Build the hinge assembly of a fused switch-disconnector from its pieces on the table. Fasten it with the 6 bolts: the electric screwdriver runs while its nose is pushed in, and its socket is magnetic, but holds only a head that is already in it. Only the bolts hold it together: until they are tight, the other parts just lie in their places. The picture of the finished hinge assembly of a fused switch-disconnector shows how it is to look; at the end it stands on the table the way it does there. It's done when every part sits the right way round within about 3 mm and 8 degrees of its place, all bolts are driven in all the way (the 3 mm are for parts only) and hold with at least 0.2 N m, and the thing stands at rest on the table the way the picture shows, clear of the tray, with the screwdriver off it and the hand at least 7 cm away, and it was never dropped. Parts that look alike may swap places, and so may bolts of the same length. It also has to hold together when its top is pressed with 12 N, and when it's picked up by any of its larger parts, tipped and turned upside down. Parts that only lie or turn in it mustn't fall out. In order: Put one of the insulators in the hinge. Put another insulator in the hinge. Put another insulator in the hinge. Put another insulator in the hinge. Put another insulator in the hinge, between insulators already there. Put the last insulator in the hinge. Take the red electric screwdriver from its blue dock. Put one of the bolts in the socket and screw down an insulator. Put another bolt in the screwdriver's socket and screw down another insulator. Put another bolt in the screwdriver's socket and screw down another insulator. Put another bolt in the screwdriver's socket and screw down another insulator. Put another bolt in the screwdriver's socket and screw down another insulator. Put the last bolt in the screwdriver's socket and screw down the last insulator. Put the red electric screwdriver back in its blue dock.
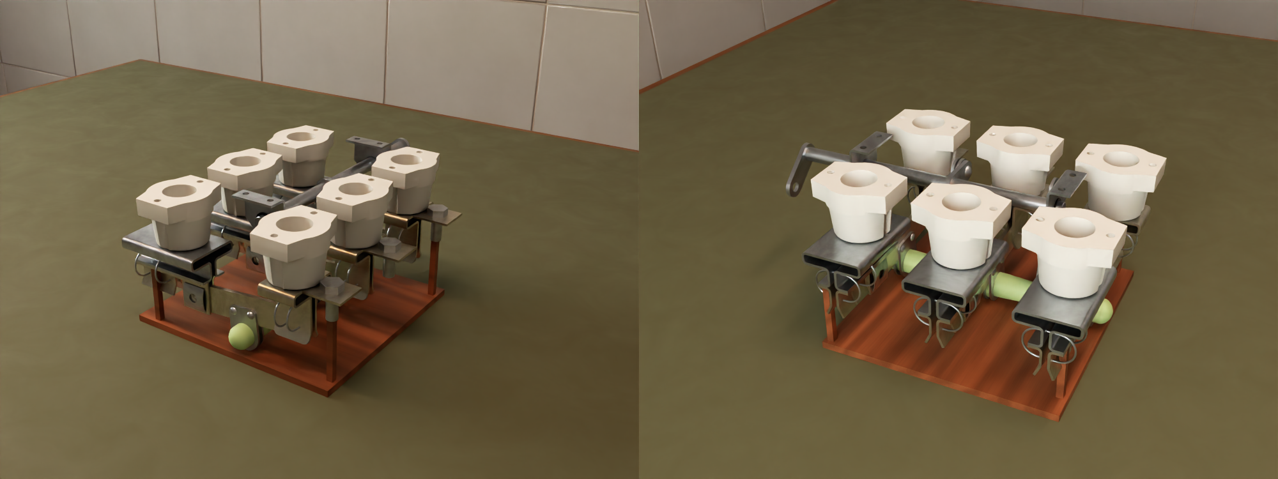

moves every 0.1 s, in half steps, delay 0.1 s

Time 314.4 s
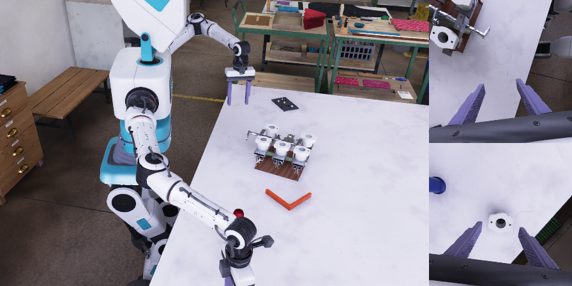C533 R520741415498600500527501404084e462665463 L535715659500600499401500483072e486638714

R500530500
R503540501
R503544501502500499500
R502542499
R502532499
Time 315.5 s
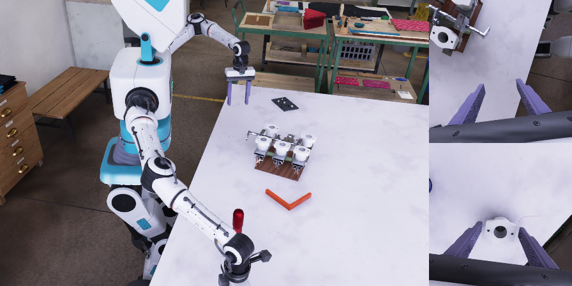C533 R520755415499600501526501404084e466669464 L535715659500600499401500483072e486638714

R500500500500500500460
hold
R500500500500500500460
R500500500500500500490
R500500500500500500490
R500500500500500500490
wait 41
R500498500
R500492500
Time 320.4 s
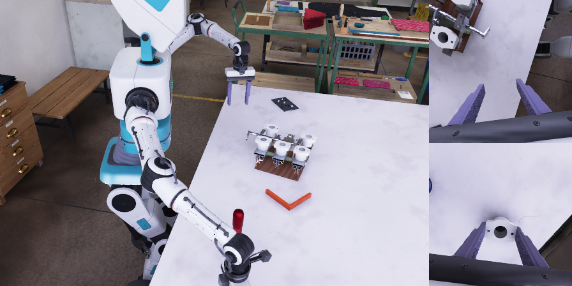C533 R520755415499600501526501404063e466669464 L535715659500600499401500483072e486638714

R500480500
R501464502500502500500
R504450507504504498500
R508442516512510496500
R515436528519518492500
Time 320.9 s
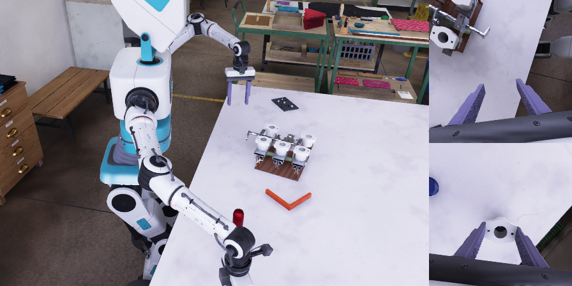C533 R520746416500600503524503403063e463666463 L535715659500600499401500483072e486638714

R522434545527526490500
R524432555534530487500
R526432558539534488500
R529430559540534490500
R531428563542532494500
